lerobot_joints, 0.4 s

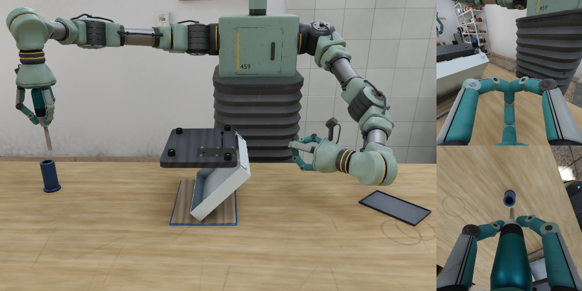R joints 105 68 -98 64 -128 118 22, 481 -604 219, 3 -1 -100, -40 92 -2, 22, tips 0 -17 146, 23 9 147, -12 10 145. L joints 61 19 -66 40 -102 153 129, 457 77 130, -71 -71 -6, -64 61 47, 0, tips 0 7 132, 6 -3 132, -6 -3 131. Torso joints 316. Base. Camera 1416 -90 515, -93 -4 -37, -4 100 -1
{"right_j1.pos": 105.1, "right_j2.pos": 68.5, "right_j3.pos": -97.8, "right_j4.pos": 63.7, "right_j5.pos": -128.2, "right_j6.pos": 118.1, "right_j7.pos": 21.6, "right_grip.pos": 16, "right_thumb_x.pos": 0.0, "right_thumb_y.pos": -16.5, "right_thumb_z.pos": 145.9, "right_index_x.pos": 23.3, "right_index_y.pos": 9.1, "right_index_z.pos": 146.5, "right_middle_x.pos": -12.5, "right_middle_y.pos": 9.9, "right_middle_z.pos": 145.4, "left_j1.pos": 61.1, "left_j2.pos": 18.6, "left_j3.pos": -66.4, "left_j4.pos": 40.2, "left_j5.pos": -101.7, "left_j6.pos": 152.9, "left_j7.pos": 128.5, "left_grip.pos": 0, "left_thumb_x.pos": 0.0, "left_thumb_y.pos": 6.8, "left_thumb_z.pos": 132.0, "left_index_x.pos": 5.7, "left_index_y.pos": -2.8, "left_index_z.pos": 131.9, "left_middle_x.pos": -6.1, "left_middle_y.pos": -3.3, "left_middle_z.pos": 131.5, "t1.pos": 316.0, "forward.pos": 0.0, "left.pos": 0.0, "turn_left.pos": 0.0}

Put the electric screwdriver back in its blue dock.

{"right_j1.pos": 100.1, "right_j2.pos": 69.2, "right_j3.pos": -96.3, "right_j4.pos": 61.1, "right_j5.pos": -126.1, "right_j6.pos": 112.7, "right_j7.pos": 23.4, "right_grip.pos": 5, "right_thumb_x.pos": 0.0, "right_thumb_y.pos": 8.4, "right_thumb_z.pos": 130.0, "right_index_x.pos": -11.0, "right_index_y.pos": -9.4, "right_index_z.pos": 123.5, "right_middle_x.pos": 15.7, "right_middle_y.pos": -7.3, "right_middle_z.pos": 122.5, "left_j1.pos": 61.1, "left_j2.pos": 18.7, "left_j3.pos": -66.3, "left_j4.pos": 40.3, "left_j5.pos": -101.7, "left_j6.pos": 152.8, "left_j7.pos": 128.7, "left_grip.pos": 0, "left_thumb_x.pos": 0.0, "left_thumb_y.pos": 2.8, "left_thumb_z.pos": 129.1, "left_index_x.pos": -1.0, "left_index_y.pos": 0.9, "left_index_z.pos": 126.4, "left_middle_x.pos": 0.6, "left_middle_y.pos": 0.3, "left_middle_z.pos": 126.7, "t1.pos": 316.1, "forward.pos": 0.0, "left.pos": -0.1, "turn_left.pos": 0.0}
